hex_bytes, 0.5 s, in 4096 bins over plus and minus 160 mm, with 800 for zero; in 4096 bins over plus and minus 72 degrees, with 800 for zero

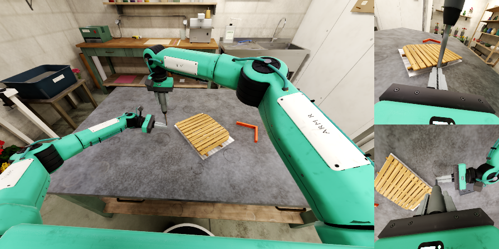R -118 350 522, 0 100 1, -100 0 5, 34. L -129 519 525, 98 19 -5, -6 0 -100, 2. Base. Camera 595, 0 69 72, 100 0 0

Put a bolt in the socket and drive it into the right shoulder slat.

800800800800800800C6F82E80B7F9800800800FF8800800800
